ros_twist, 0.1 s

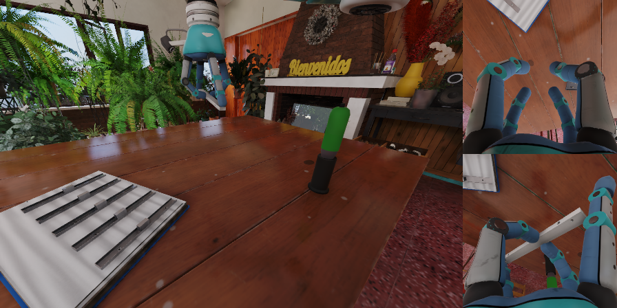R 504 -177 212, 0 0 -100, -4 -100 0, 8, tips 0 -10 110, 80 0 120, 0 11 110, -81 0 120. L 493 281 335, 0 -1 -100, -85 -53 0, 38, tips 0 25 123, 26 0 123, 0 -26 123, -26 0 123. Base. Head -29 25. Camera 158 -44 246, 79 -44 -42, -49 -87 0

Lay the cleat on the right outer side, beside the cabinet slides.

right_twist: {linear: {x: -0.028, y: 0.059, z: 0.154}, angular: {x: 0.56, y: 0.08, z: 0.10}}
right_gripper: {position: 0.000}
right_thumb: {thumb_x: 0.000, thumb_y: 0.000, thumb_z: 0.000}
right_index: {index_x: 0.000, index_y: 0.000, index_z: 0.000}
right_middle: {middle_x: 0.000, middle_y: 0.000, middle_z: 0.000}
right_ring: {ring_x: 0.000, ring_y: 0.000, ring_z: 0.000}
left_twist: {linear: {x: -0.070, y: -0.212, z: 0.015}, angular: {x: 0.07, y: -0.05, z: -0.99}}
left_gripper: {position: 0.031}
left_thumb: {thumb_x: 0.000, thumb_y: 0.059, thumb_z: 0.001}
left_index: {index_x: 0.051, index_y: 0.000, index_z: -0.008}
left_middle: {middle_x: 0.000, middle_y: -0.055, middle_z: 0.002}
left_ring: {ring_x: -0.051, ring_y: 0.000, ring_z: -0.008}
cmd_vel: {linear: {x: 0.000, y: 0.000}, angular: {z: 0.00}}
head: {pan: 0.00, tilt: 0.00}
